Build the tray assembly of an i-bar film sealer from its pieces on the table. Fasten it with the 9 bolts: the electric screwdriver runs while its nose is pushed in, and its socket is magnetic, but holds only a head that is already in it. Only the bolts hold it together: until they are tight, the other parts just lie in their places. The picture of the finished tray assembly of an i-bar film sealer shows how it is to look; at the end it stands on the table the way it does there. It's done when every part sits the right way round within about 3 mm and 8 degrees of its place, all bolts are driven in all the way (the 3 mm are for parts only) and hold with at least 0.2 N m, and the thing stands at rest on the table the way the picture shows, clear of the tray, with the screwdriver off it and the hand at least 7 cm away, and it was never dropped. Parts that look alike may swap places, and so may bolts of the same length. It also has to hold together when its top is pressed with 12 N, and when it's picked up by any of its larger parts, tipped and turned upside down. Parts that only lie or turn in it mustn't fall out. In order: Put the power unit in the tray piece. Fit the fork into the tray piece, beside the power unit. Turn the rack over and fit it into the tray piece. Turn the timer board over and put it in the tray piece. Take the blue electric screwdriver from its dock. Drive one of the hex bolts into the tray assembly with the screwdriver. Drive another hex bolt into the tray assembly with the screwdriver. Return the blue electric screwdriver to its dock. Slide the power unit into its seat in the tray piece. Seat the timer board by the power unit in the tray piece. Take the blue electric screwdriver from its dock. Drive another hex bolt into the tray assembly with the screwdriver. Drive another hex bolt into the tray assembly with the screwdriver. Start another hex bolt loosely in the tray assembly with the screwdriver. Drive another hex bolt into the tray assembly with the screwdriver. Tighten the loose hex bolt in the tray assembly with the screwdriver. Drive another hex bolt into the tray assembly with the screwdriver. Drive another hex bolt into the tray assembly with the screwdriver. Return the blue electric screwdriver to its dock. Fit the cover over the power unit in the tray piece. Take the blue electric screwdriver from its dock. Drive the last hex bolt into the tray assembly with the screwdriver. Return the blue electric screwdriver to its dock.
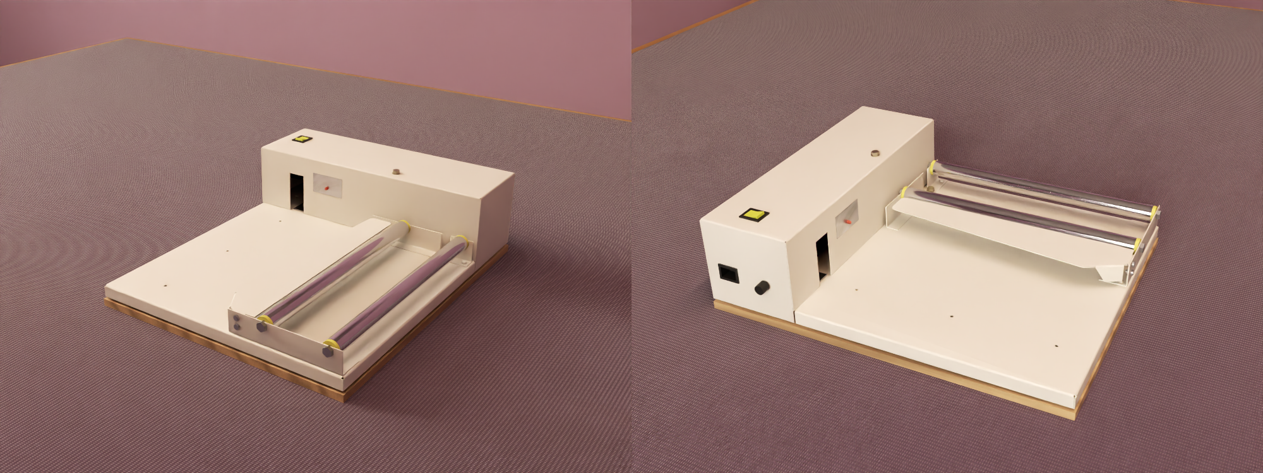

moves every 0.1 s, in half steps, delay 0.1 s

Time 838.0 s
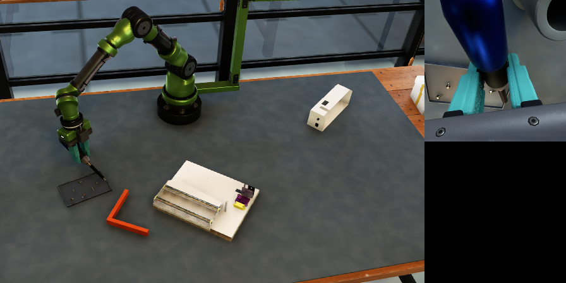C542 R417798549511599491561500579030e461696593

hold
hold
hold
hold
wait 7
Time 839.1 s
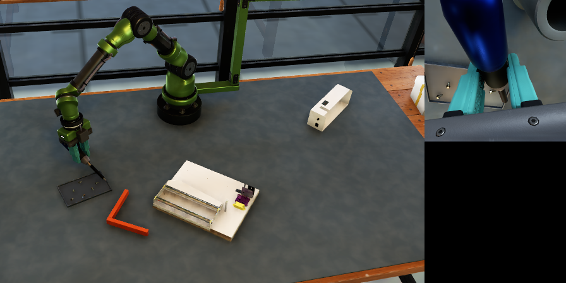C542 R417798549511599491561500579030e461696593

hold
hold
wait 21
R500496500
R502488500
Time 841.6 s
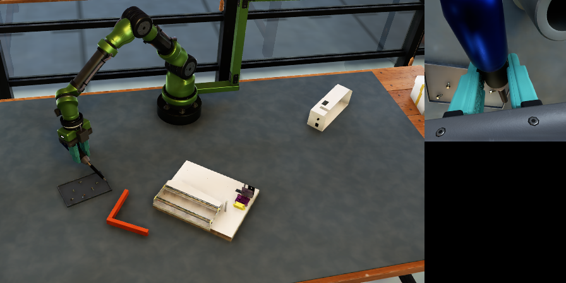C542 R417798549511599491561500579030e461696593

R507476497500502498500
R517464494503508496500
R528454490507514493500
R544446486510520489500
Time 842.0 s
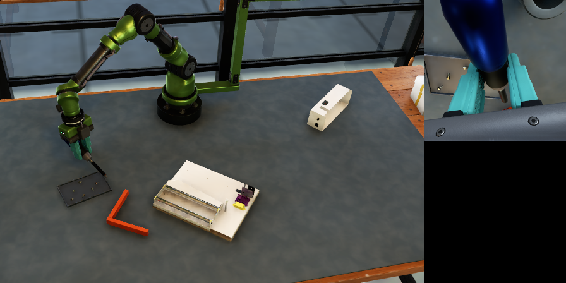C542 R421791548514599493566497575030e464694594

R559442482512526488500
R570442478514530486500
R576444476514534484500
R578446477517536482500
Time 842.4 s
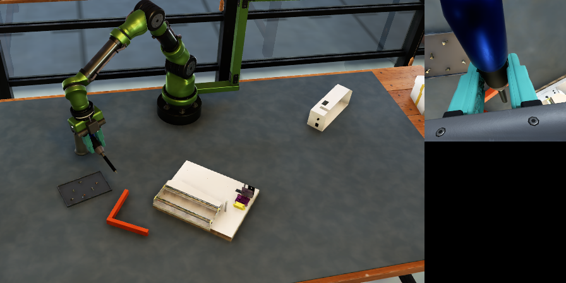C542 R436779544523597498580482558030e472690595

R580448475519536482500
R581452473523534483500
R583456473523536483500
R587460470524538485500
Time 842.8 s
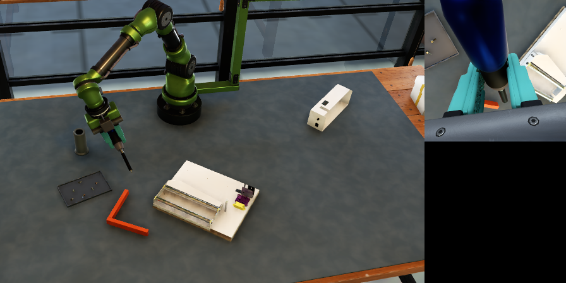C542 R454768538535593505589465530030e477689594

R589462468526536486500
R591468472528536486500e525506479
R590472474528536486500
R591476472530536486500
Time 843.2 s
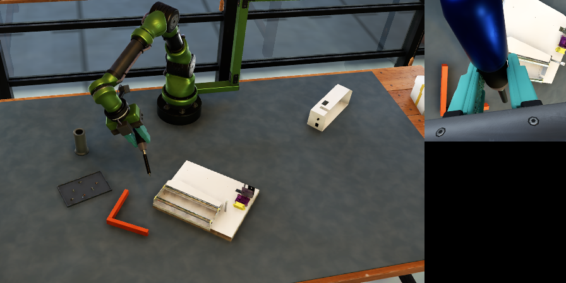C542 R474761532547587513588453496030e482690590

R591478471532536486500
R595482471534536489500
R597488469534534489500
R595492471536532489500
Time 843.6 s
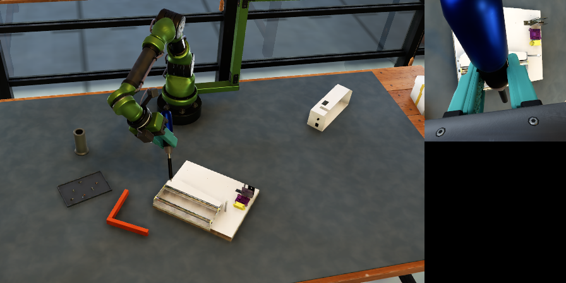C542 R495757525559579520578452460030e487693584

R593496473538532489500
R591498472540532491500
R589502470540530491500
R589508470540528491500
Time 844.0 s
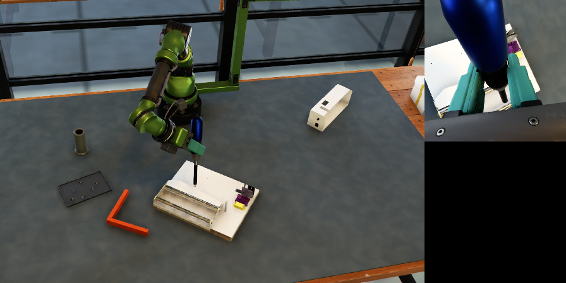C542 R516757519569567527562464430030e493699577

R589516470540528491500
R587522472539526493500
R581526473539522495500e540546463
R570530478533518495500
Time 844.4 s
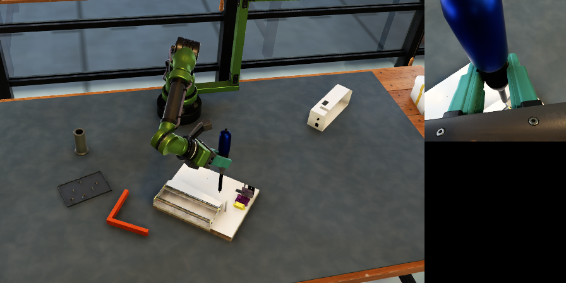C542 R535762513577555532546486412030e501708569

R557534482527514496500
R538538487518510499500
R521536491510506497500
R509530495504504499500
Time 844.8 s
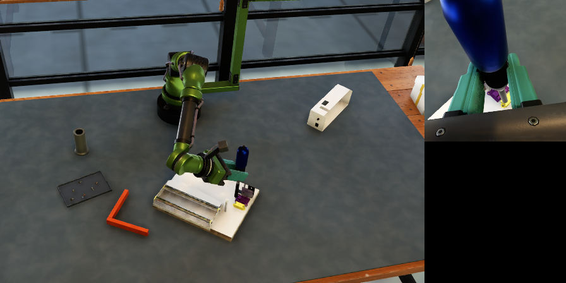C542 R544770510581548534539500408030e506716564

R502522498
R500512500
hold
hold
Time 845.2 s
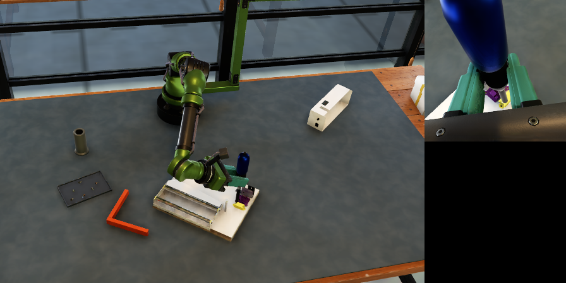C542 R545773510581548533538500408030e506717563

hold
hold
hold
hold
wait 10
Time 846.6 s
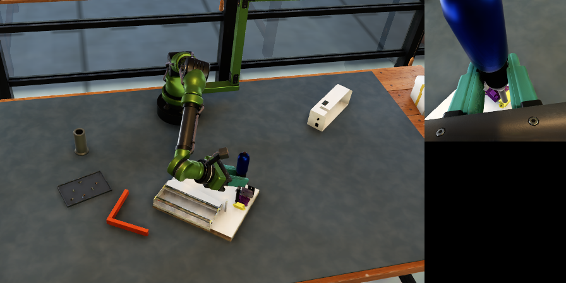C542 R545773510581548533538500408030e506717563

hold
hold
hold
hold
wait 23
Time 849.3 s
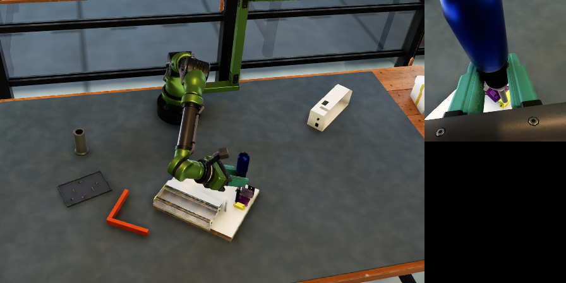C542 R545773510581548533538500408030e506717563

hold
hold
hold
hold
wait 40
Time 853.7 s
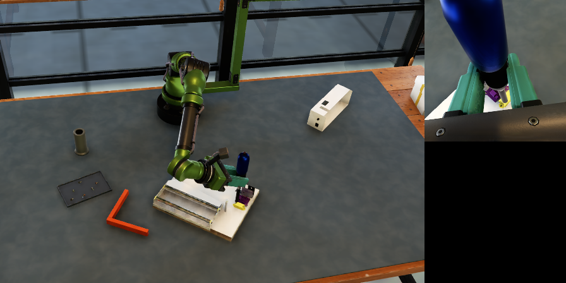C542 R545773510581548533538500408030e506717563

hold
hold
hold
hold
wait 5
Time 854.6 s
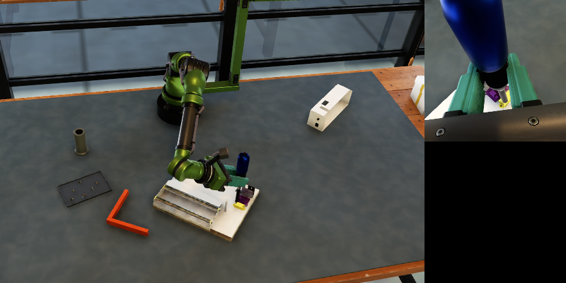C542 R545773510581548533538500408030e506717563

hold
hold
hold
hold
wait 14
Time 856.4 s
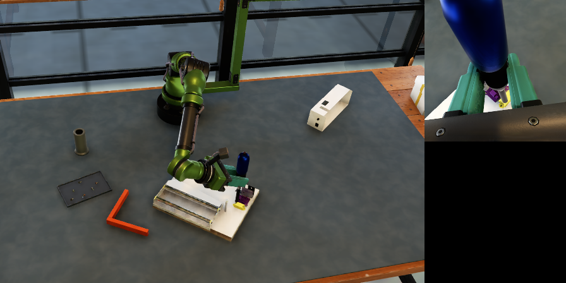C542 R545773510581548533538500408030e506717563

hold
hold
hold
hold
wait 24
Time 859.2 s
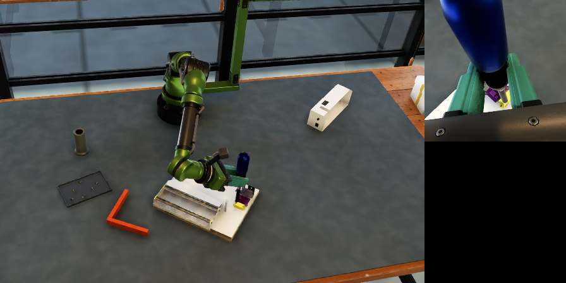C542 R545773510581548533538500408030e506717563

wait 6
R497500504
R495500507
R492502511
R492508511
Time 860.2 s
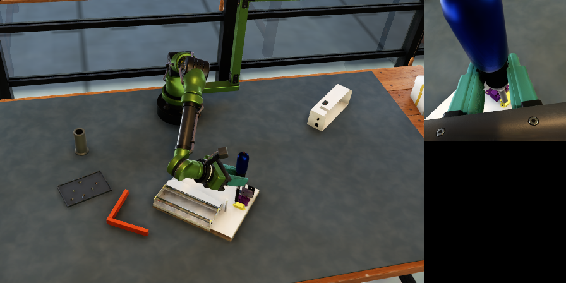C542 R544773511581548533538500408030e506716564

R493512507
R495514503
R498514502
R498510500
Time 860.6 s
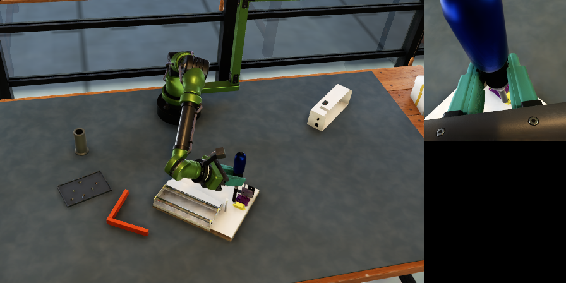C542 R543776513581548533538500408030e506716564

R500506500
hold
R502502498
R503500494
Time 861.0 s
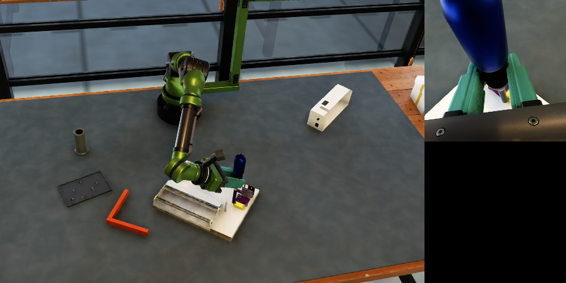C542 R543777513581548533538500408030e506717563

R505500497
hold
R502498502
R499498504
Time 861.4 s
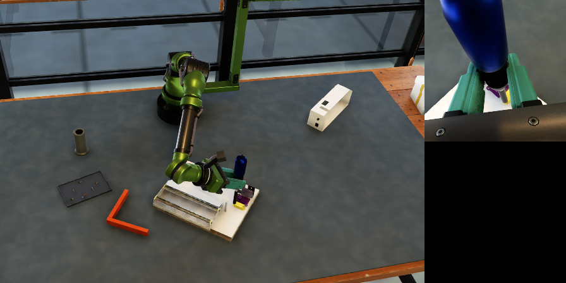C542 R544778512581548533538500408030e506717563

R497500504
R496500501
R496500497
R499500496
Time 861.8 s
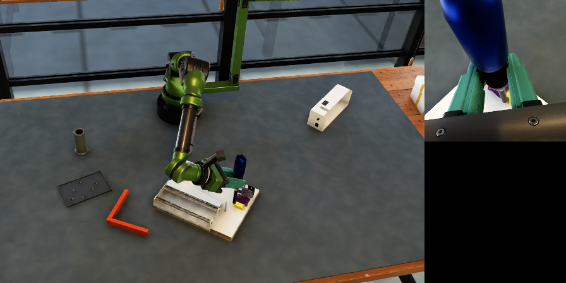C542 R543778513581548533538500408030e506717563

R501500496
R503500496
R502500500
R501500504
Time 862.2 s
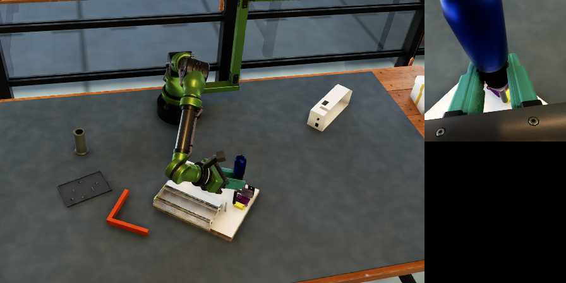C542 R543778512581548533538500408030e506718563

hold
R498502500
hold
hold
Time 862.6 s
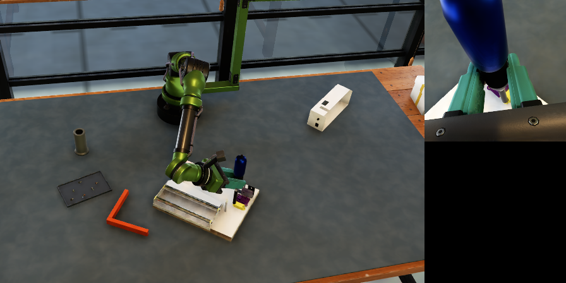C542 R543778513581548533538500408030e506718563

hold
R500498500
hold
hold
hold
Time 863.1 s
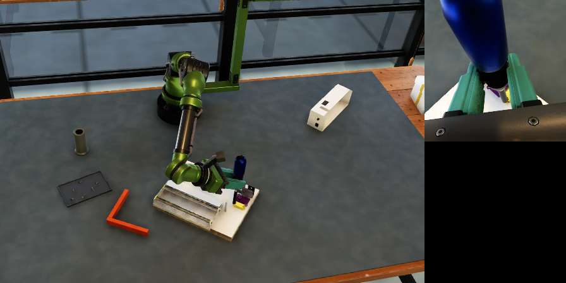C542 R543778513581548533538500408030e506718563

hold
hold
R500502500
hold
R498502500
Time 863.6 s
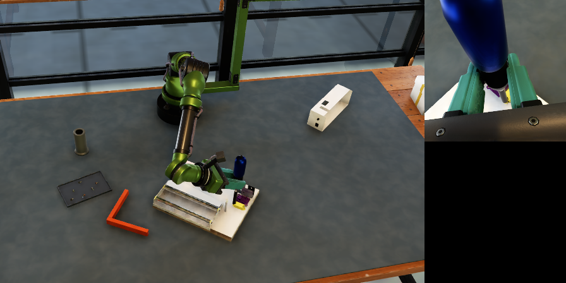C542 R543779513581548533538500408030e506718563

hold
R496502499
hold
R498502500
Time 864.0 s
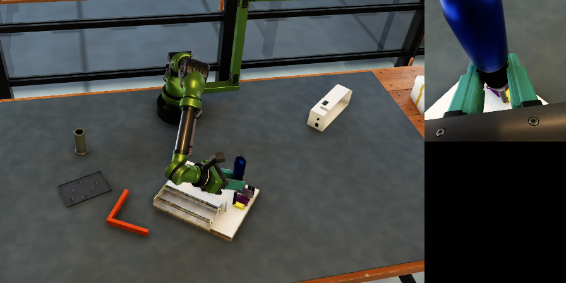C542 R543779513581548533538499408030e505718563

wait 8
R498504500
R498506500
R498508500
R498508500
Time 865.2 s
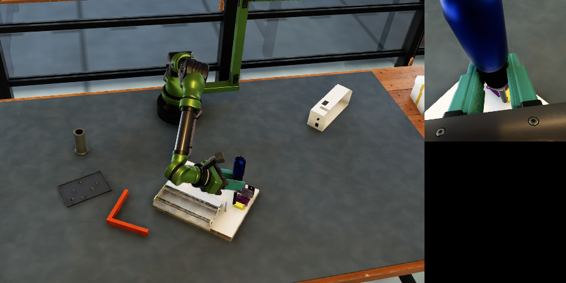C542 R543779512581547533538499408030e505718562

R498508502
R498508502
hold
R498508500
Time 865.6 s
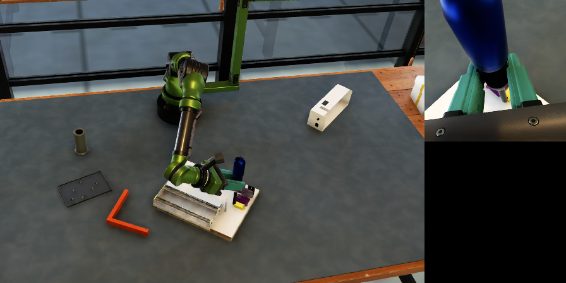C542 R543780513582547533538499408030e505718562

hold
R500508502
hold
hold
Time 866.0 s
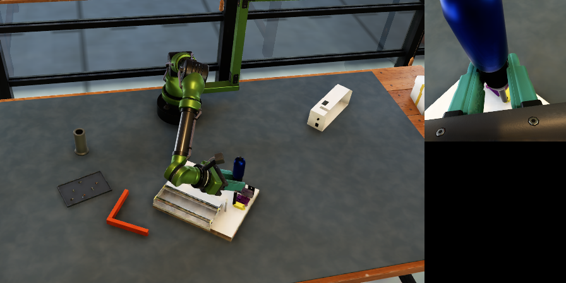C542 R543780513582547533538499408030e505718562

hold
R498508500
hold
hold
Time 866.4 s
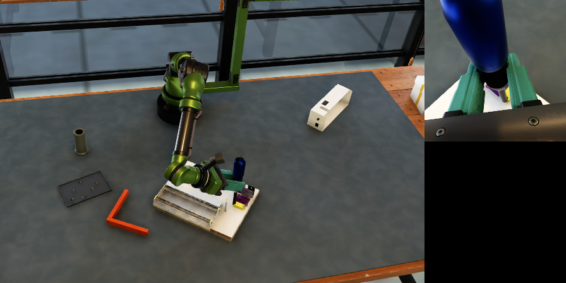C542 R543780512582547533538499408030e505719562

hold
hold
hold
R500508502
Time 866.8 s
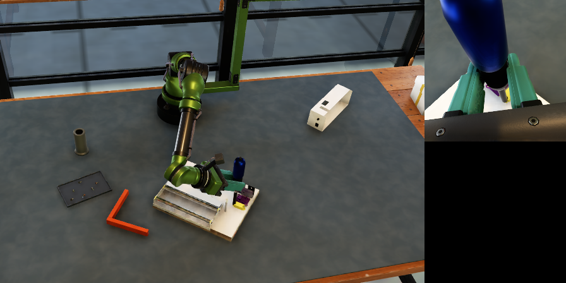C542 R543780512582547533538499408030e505719562

hold
hold
hold
hold
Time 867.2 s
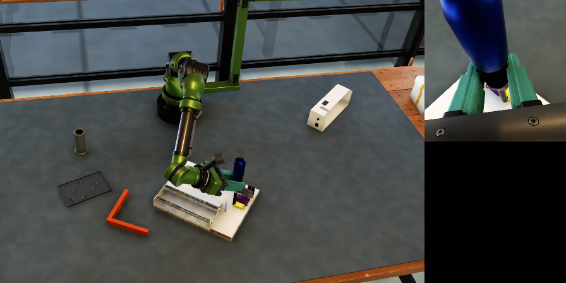C542 R543780513581547533538499408030e505719562

hold
hold
hold
hold
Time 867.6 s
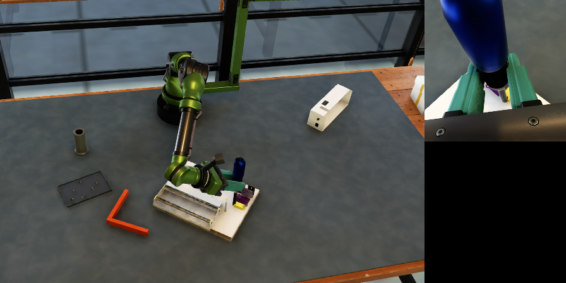C542 R543780513581548533538499408030e505719562

hold
hold
hold
R498508502
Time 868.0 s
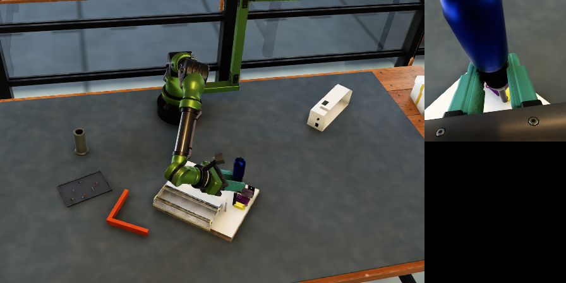C542 R543780513581548533538499408030e505719562

hold
hold
hold
hold
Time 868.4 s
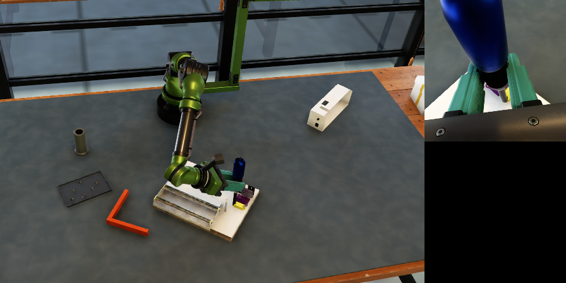C542 R543780513582547533538499408030e505719562

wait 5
R500506502
R500502502
R500500502
R500500502
R500500500
R500500500
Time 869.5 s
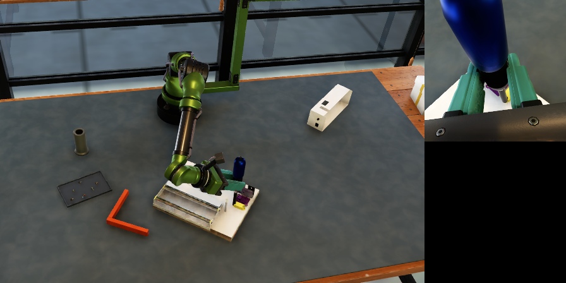C542 R543780513581548533538499408030e506718562

hold
hold
hold
hold
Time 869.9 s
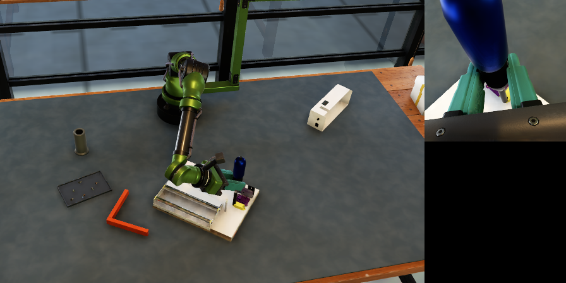C542 R543780513581548533538499408030e506718562

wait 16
R500500500
R500498500
R500494498
R500492498
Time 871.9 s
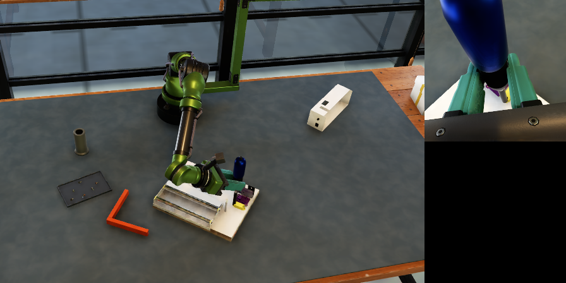C542 R543780513581548533538499408030e506718562

R500488500
R500486500
R502488498
R502490498
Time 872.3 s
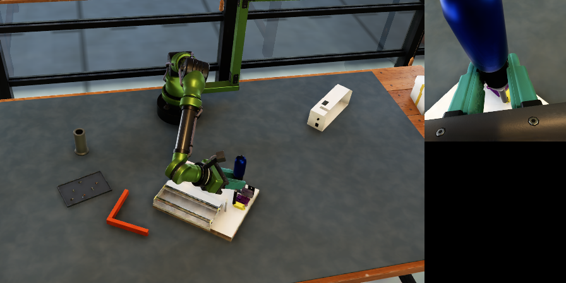C542 R543778512581549533538500408030e506717563

R500494500
hold
hold
hold
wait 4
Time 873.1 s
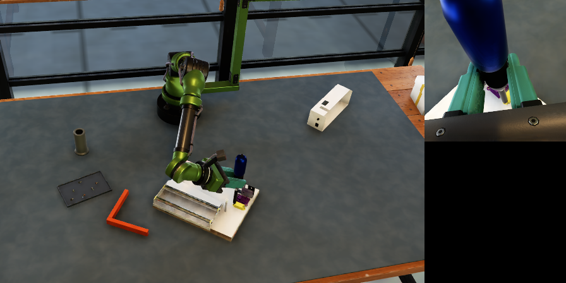C542 R544777512581548533538500408030e506717563

R500498500
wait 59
R500498500
R500490500
R498478500
R494468499500502500500
R488460500500504502500
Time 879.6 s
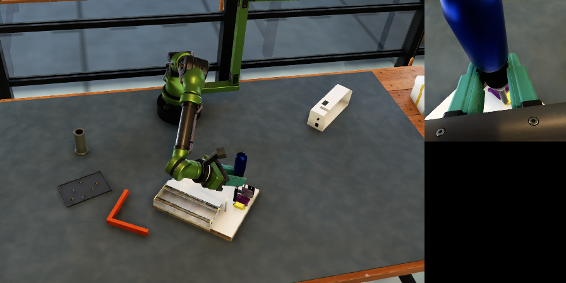C542 R543773512581549533538500407030e505715564

R474460500501508508500
R457464502502512512500
R439472503503520519500e498462530
R423480505503526523500
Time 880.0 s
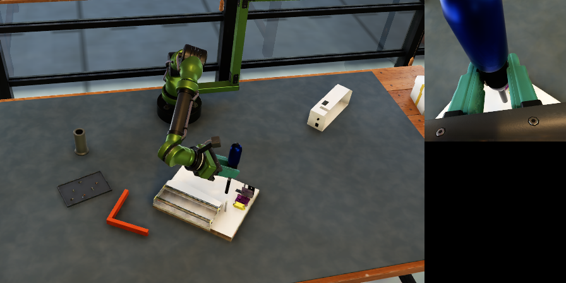C542 R534765513579556525528504404030e504707570

R414484506501530522500
R410488505501532522500
R408490507501534520500
R408492507501534518500
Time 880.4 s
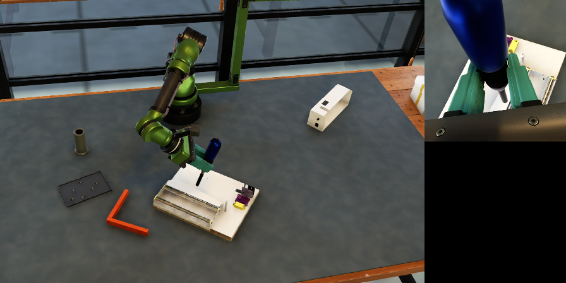C542 R514763514572569507502507400030e502699577

R406494507499536518500
R404496505498538516500e499480524
R404496505496538514500
R406498507497538510500
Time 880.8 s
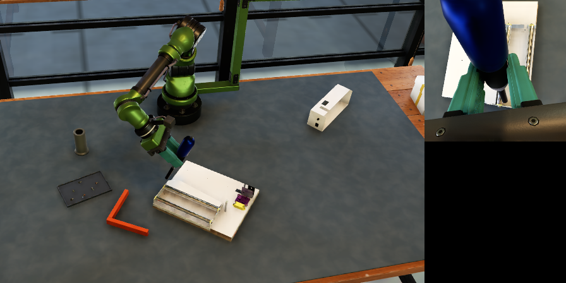C542 R493762515563577486473504404030e501694583

R406500507495540507500
R406504507493540507500
R404504507491540505500
R402502504490540503500
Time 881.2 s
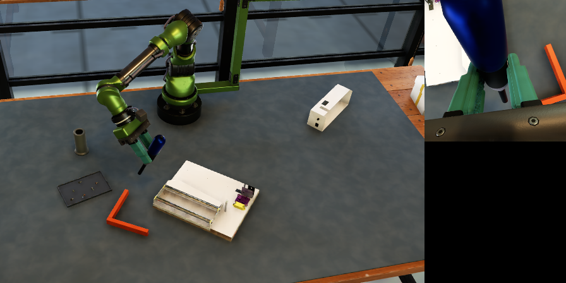C542 R472763516551578464445498417030e497692585

R402504504490540501500
R406506505488540496500
R408508507486538496500e478510487
R408508509485536494500
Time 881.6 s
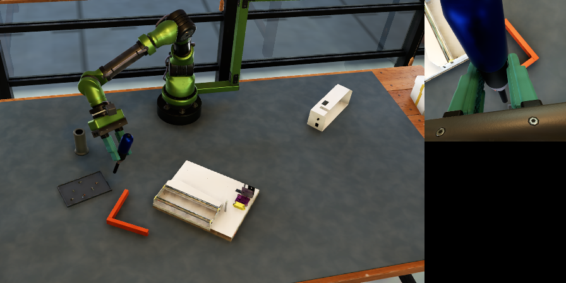C542 R451764517539573444423493437030e492693584

R406512509485536492500
R406514507483536490500
R408516507481534489500
R410516507482532487500
